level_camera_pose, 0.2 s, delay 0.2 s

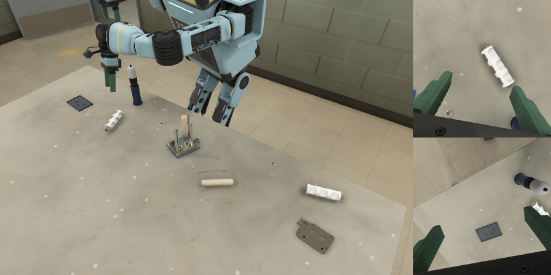R -424 492 1322, 0 100 0, 64 0 -77, 110. L -400 661 1037, -8 94 -33, -49 25 84, 80. Base. Camera 853, 0 67 74, 100 0 0
R394623581500600500564500423110 L400665509492594467451525584080 B500500500

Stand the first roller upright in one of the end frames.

L399671510490593464427518566080
